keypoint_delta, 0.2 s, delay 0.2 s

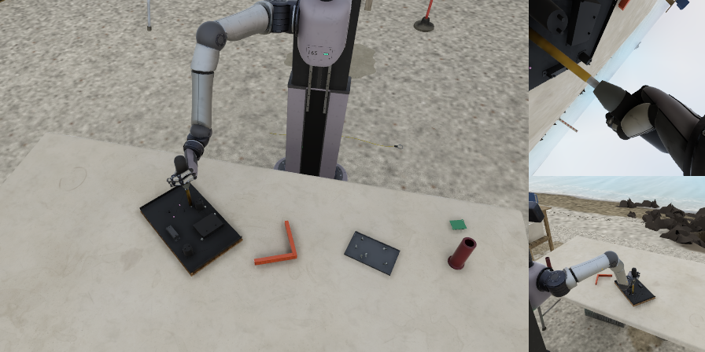R -291 953 797, -77 22 -60, 61 -4 -80, 0, tips 12 32 101, 17 37 103, 5 36 101, -11 38 103. Base. Camera 1125, -1 76 65, 100 1 0

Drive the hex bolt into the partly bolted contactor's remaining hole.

R501496500500501500500501500t502516494i497476484m499498498r500501500 B500500500
